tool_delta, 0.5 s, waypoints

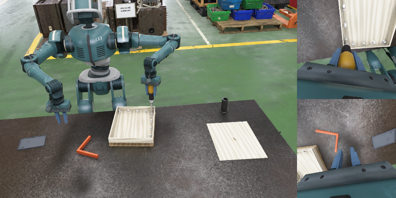R -485 830 1084, -1 100 0, -100 -1 -4, 24. L -20 855 1360, -1 100 -2, -94 -1 35, 36. Base. Camera 1035, -2 55 84, 100 4 0

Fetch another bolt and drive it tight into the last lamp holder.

R500501500 L499498500500500500464 B500500500
